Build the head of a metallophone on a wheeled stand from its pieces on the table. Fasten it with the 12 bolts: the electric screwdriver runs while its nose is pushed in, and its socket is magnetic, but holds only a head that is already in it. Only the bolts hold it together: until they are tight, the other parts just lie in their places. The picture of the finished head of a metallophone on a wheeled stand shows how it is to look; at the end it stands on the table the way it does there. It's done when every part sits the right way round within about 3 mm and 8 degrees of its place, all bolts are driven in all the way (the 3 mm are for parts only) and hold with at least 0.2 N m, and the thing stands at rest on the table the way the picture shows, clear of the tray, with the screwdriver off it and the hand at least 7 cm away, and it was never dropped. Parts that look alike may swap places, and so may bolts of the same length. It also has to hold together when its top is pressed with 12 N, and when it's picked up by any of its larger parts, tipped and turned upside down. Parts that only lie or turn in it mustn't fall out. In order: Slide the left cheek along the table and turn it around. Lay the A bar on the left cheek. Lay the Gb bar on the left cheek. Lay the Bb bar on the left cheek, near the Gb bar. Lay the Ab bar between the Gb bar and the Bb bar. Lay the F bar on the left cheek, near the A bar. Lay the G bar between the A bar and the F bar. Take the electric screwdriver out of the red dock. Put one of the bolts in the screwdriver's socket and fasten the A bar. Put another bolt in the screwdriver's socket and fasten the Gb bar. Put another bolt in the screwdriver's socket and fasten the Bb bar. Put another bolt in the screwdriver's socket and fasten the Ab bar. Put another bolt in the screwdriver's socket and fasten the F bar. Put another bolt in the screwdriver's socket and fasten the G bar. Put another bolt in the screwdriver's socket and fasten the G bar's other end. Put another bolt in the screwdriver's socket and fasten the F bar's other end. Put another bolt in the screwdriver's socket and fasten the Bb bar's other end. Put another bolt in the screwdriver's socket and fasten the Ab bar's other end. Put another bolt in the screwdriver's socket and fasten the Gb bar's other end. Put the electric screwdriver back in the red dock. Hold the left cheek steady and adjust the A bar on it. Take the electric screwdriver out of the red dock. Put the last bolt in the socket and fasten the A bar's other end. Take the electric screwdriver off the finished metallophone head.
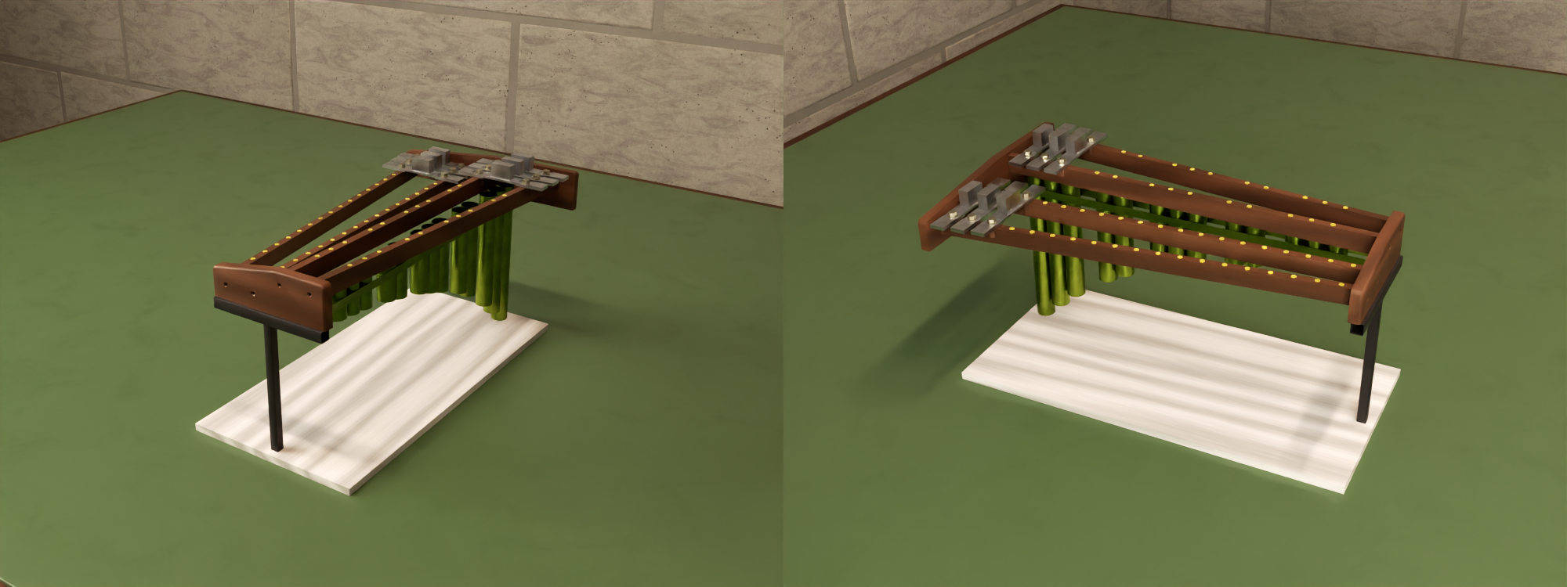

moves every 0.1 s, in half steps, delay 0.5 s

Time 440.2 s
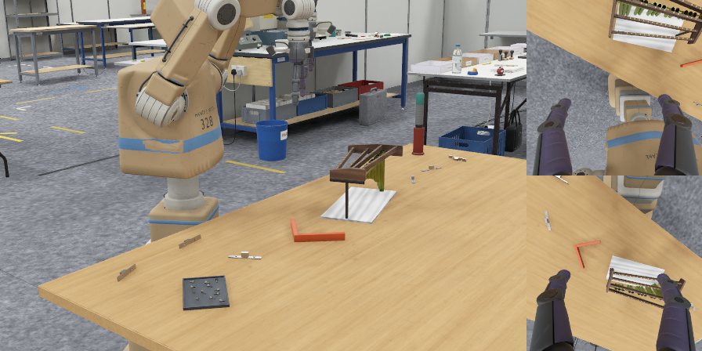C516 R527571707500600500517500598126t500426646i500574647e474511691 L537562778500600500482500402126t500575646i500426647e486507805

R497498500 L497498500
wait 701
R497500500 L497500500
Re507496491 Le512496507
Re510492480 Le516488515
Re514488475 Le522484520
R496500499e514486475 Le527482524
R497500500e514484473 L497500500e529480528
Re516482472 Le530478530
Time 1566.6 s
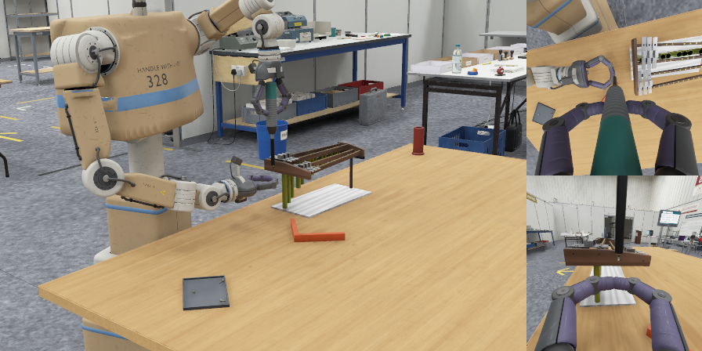C516 R508628703576499565565499424000t500494630i500503630e405606640 L508584702501600498576501565023t500522630i500482631e510497755

Rt500503498i500494497
Ri500495497
hold
hold
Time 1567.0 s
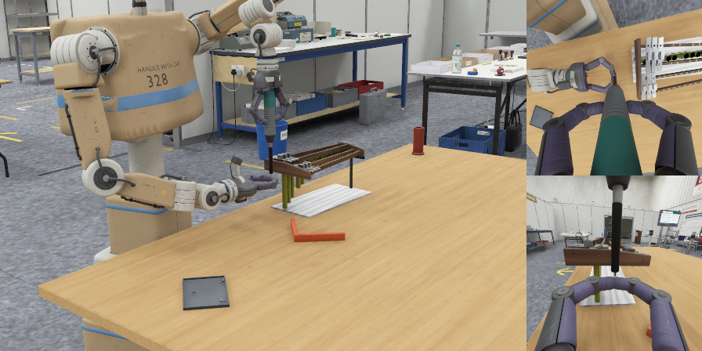C516 R508628703576500565565499424000t500494630i500503630e405606640 L507589702502600498576500565023t500522630i500482631e511499754

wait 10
L497500500
L494504501
L493506499
L494506501
L494506501499506502500i500521486
L496504502499520502500
L496502502499534502500
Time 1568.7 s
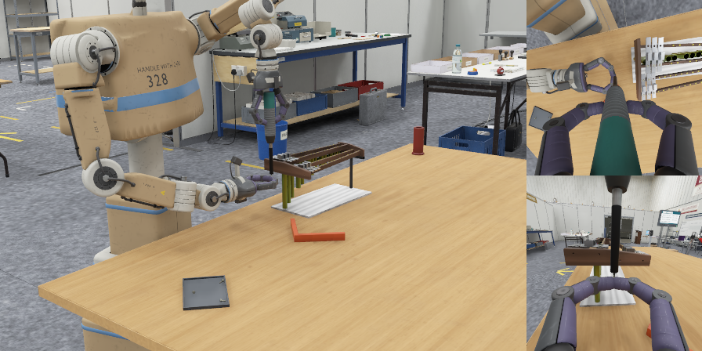C516 R508628703576500565565499424000t500494630i500504630e405606640 L507589702502600498576500565023t500522630i500482631e511499754

L497502500499540502500
L497502500499540502500
L497502500499540502500
L496502502499540502500
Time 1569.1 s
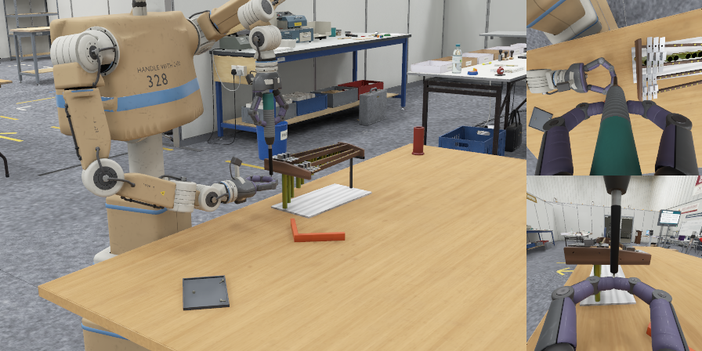C516 R508628703576500565565499424000t500494630i500504630e405606640 L507590702502600498578500562023t500522630i500482631e511499754

L496502502499542502500e497496500
L496502502499542502500
L497502500499542502500
L497502500499542502500
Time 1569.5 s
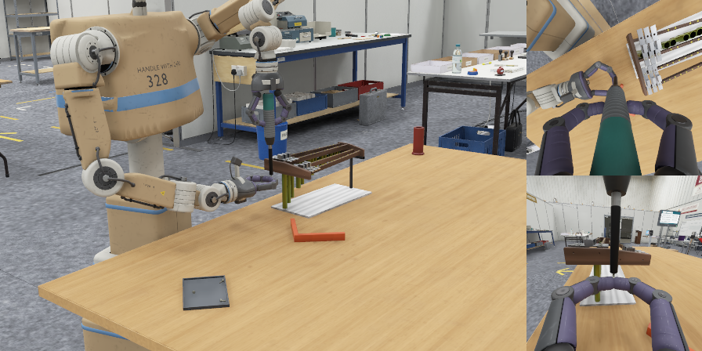C516 R508628703576499565565499424000t500494630i500504630e405606640 L507590702501600498592500539023t500522630i500482631e511499754

L497502500499542502500
L497502500499542502500
L497502500499540502500
L499502502499540502500
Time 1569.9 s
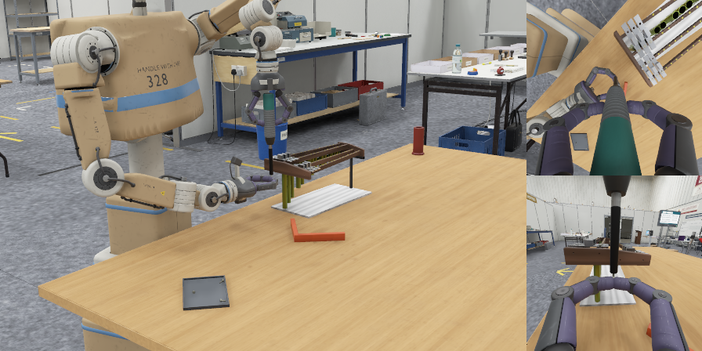C516 R508628703576499565565499424000t500494630i500504630e405606640 L506590702500600498600500506023t500522630i500482631e510497754

L499502502499542502500
L497500500499542502500e497494498
L496500502499542502500
L496502502499536502500
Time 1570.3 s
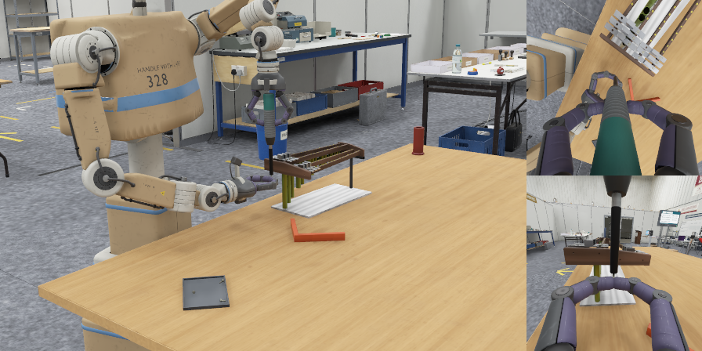C516 R508628703576499565565499424000t500494630i500504630e405606640 L506590702500600498598500480023t500522630i500482631e509496753

L497502500499522502500
hold
hold
hold
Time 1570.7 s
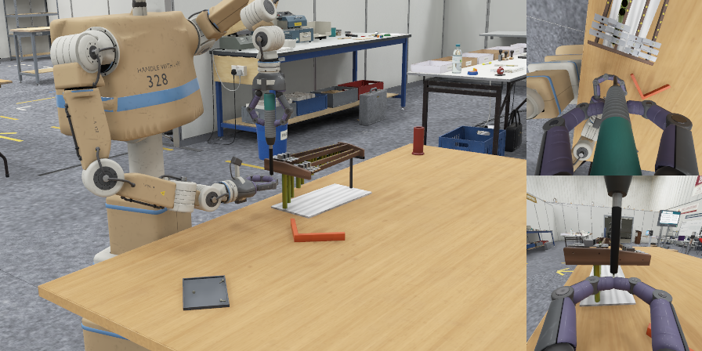C516 R508628703576499565565499424000t500494630i500504630e405605640 L506590702499600499588501453023t500522630i500482631e508495753

hold
hold
hold
hold
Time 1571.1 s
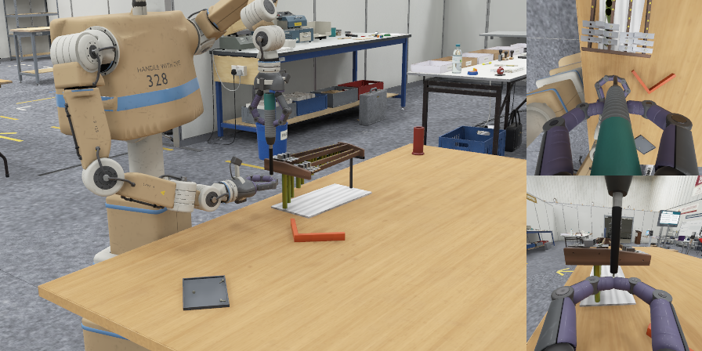C516 R508628703576499565565499424000t500494630i500504630e405606640 L506590702498600499581501442023t500522630i500482631e508494753

hold
hold
L496502502499498502500
Ri500495498 L497494500499488502500
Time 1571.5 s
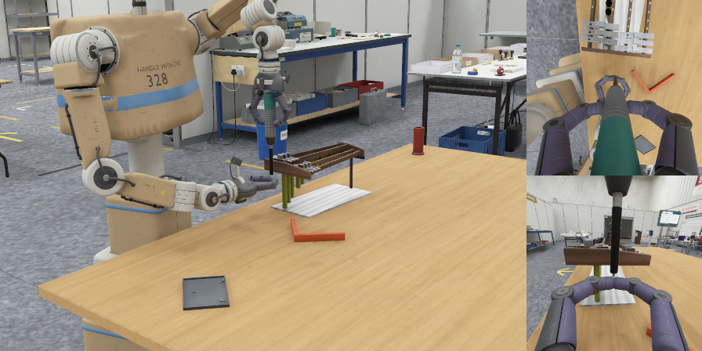C516 R508628703576499565565499424000t500494630i500504630e405606640 L506590702498600499581501442023t500522630i500482631e508494753

L497488500499476502500
Ri500495497 L497486500497460500500
Rt500503498 L497486500498444499500
L500486500500432500500e502502504
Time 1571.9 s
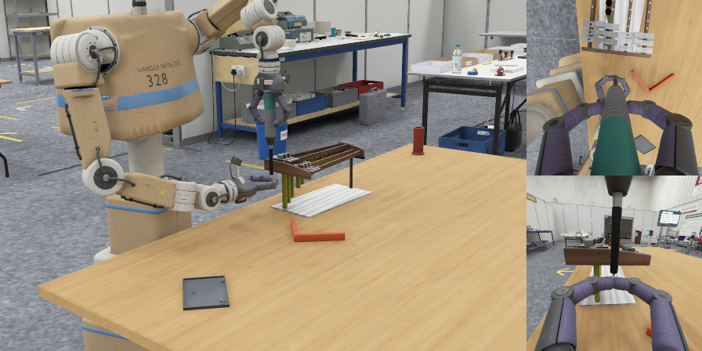C516 R508628703576499565565499424000t500494630i500504630e405606640 L506590702498600499581501442023t500522630i500482631e508494753

Rt500504498i500495497 L502484501500426500500
Ri500494496 L502482501500422500500
Rt500505497i500493496 L500482500499424502500
Ri500492495 L500484500499426502500
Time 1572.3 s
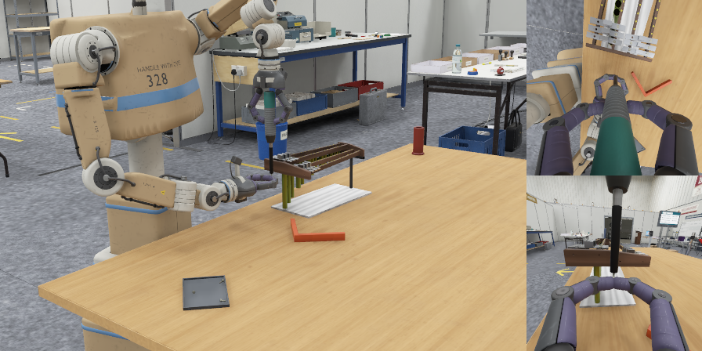C516 R508628703576499565565499424000t500494630i500504630e405606640 L506588702499600498592500461023t500522630i500482631e509495754

Rt500505497 L500484500500430500500
Rt500506496i500491494 L500486500500440500500e500498500
L500488500500452500500
L499490502500470500500
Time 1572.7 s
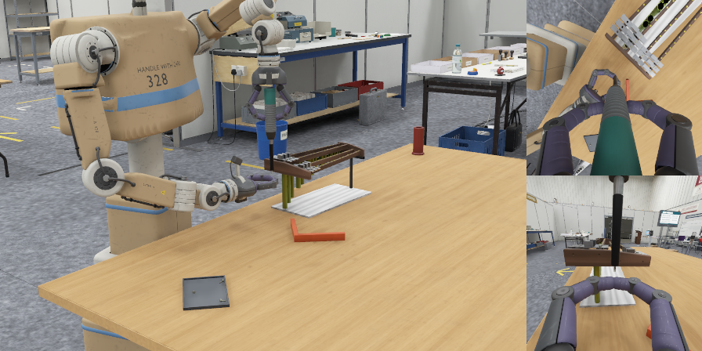C516 R508628703576499565565499424000t500494630i500504630e405606640 L507586702500600498599500514023t500522630i500482631e509495755

hold
hold
hold
hold
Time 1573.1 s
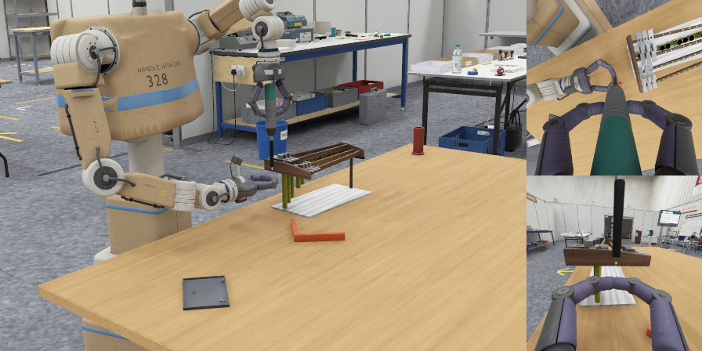C516 R508628703576499565565499424000t500494630i500504630e405605640 L508584702501600497582501558023t500522630i500482631e510495756

hold
hold
hold
hold
hold
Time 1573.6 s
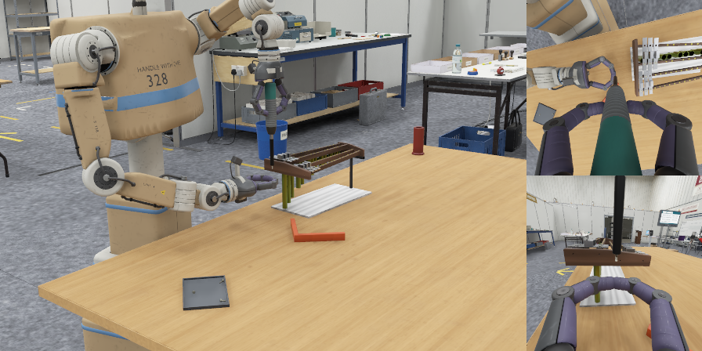C516 R508628703576499565565499424000t500494630i500504630e405605640 L508583702501600497576501564023t500522630i500482631e510495756

hold
hold
hold
hold
hold
hold
hold
hold
hold
hold
hold
hold
hold
Li500521487
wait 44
L496502502
L494518501
L492528501
L494528501
L496522502
hold
Rt500504497i500493496 L496500502
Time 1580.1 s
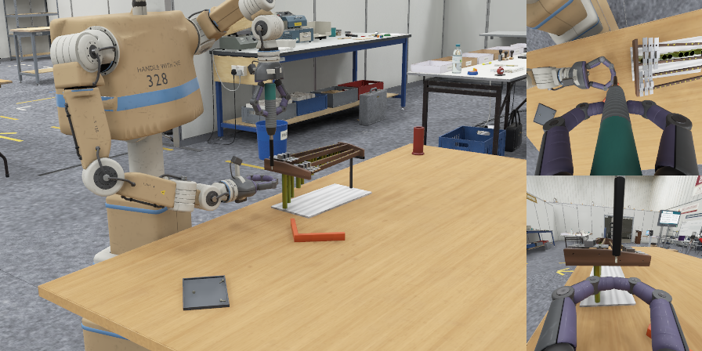C516 R508628703576499565565499424000t500494630i500504630e405605640 L508585702501600497576501564023t500522630i500482631e511497755

Rt500503498i500495497
hold
hold
hold
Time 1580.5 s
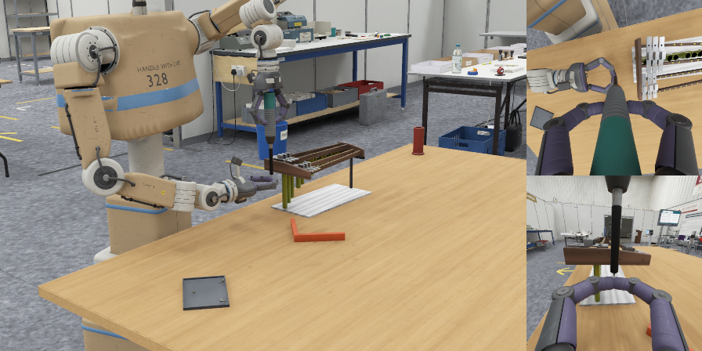C516 R508628703576500565565499424000t500494630i500504630e405605640 L507590702501600497576501564023t500522630i500482631e512499754

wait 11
L497504500
L497508500
L497510500
L497508500
L497506500498510499500
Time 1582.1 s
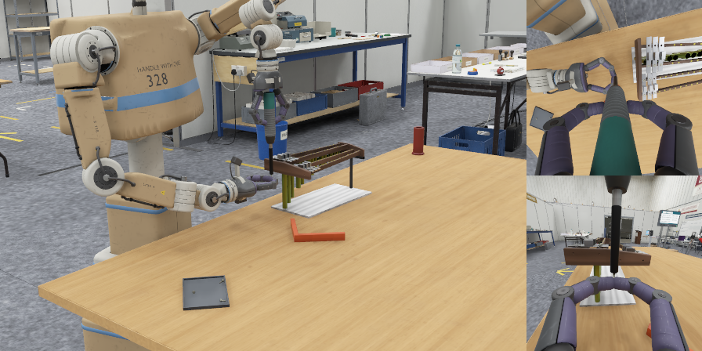C516 R508628703576499565565499424000t500494630i500504630e405605640 L507590702501600498576501564023t500522630i500482631e512499754

L497504500498526499500
L498504503499536502500
L498502503499540502500
L499502502497542500500
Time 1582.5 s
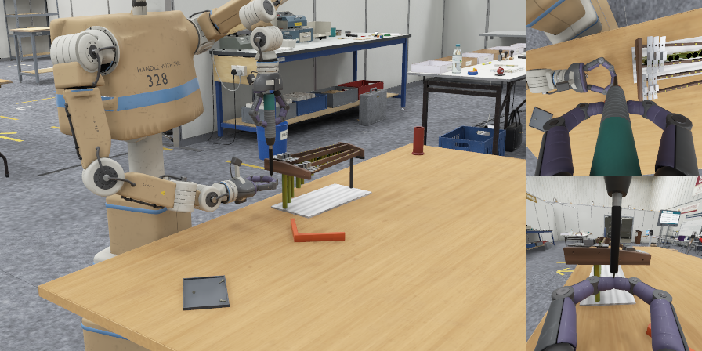C516 R508628703576499565565499424000t500494630i500504630e405605640 L507591701501600498577501564023t500522630i500482631e512500754

L497504500498542499500e496496499
L496504502500540500500
L496502502499542502500
Rt500503498 L497502500499542502500
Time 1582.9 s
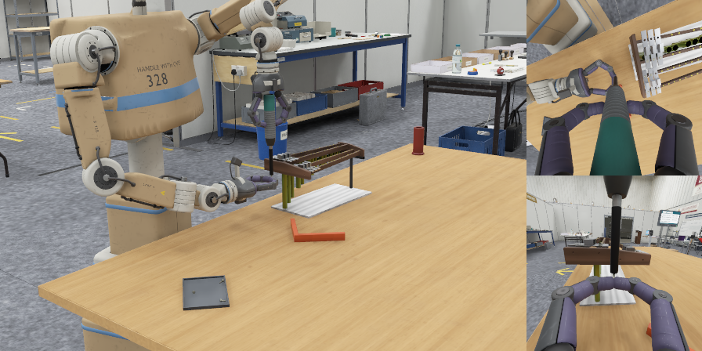C516 R508628703576499565565499424000t500494630i500504630e405605640 L507591702501600497591501542023t500522630i500482631e512500754

L497504500499540502500
L496504502498540499500
L496502502498542499500
L496502502499542502500
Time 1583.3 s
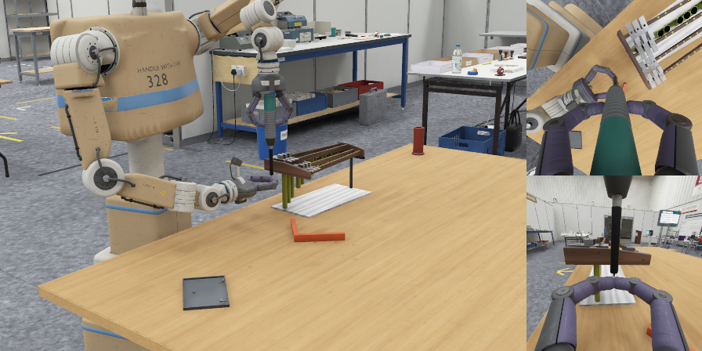C516 R508628703576499565565499424000t500494630i500504630e405606640 L507591701500600497598501518023t500522630i500482631e511498754

L497502500499542502500
L497504500499542502500e495496496
L497504500500542500500
L496502502499542502500
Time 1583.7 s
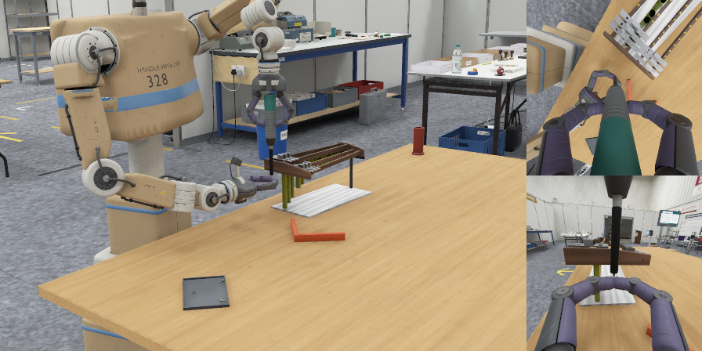C516 R508628703576499565565499424000t500494630i500504630e405606640 L507591701499600498599500489023t500522630i500482631e510497754

L496502502497540500500
L498502503497530500500
hold
L497502500499506502500
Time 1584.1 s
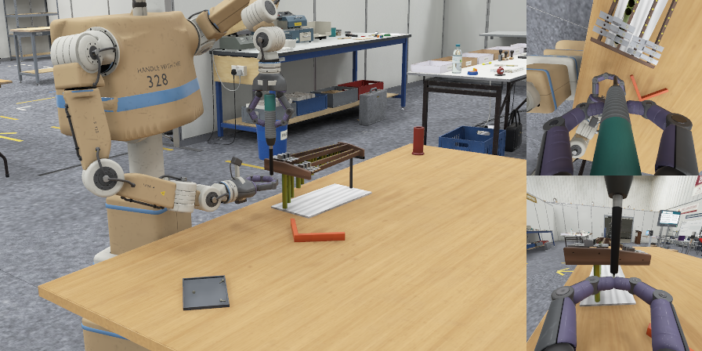C516 R508628703576499565565499424000t500494630i500504630e405606640 L507591701498600499592501460023t500522630i500482631e509496753

hold
Rt500505497i500492495 L497500500
Ri500491495
Rt500506496i500490494 L496500502
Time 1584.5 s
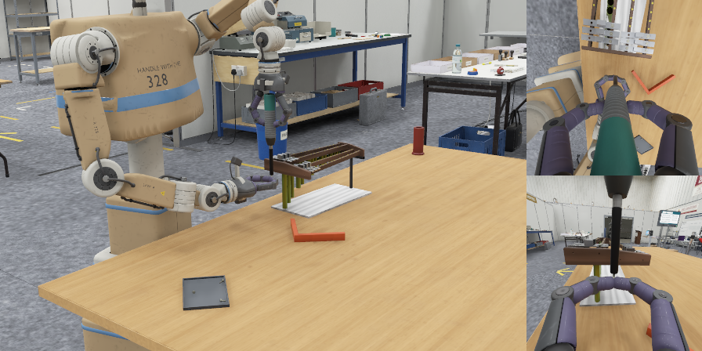C516 R508628703576499565565499424000t500493630i500506631e405606640 L506591702498600499582501442023t500522630i500482631e508495753

Ri500489494
Rt500507496i500489493
Ri500488492 L497500500
Ri500489493 L497502500
Rt500503498i500494497
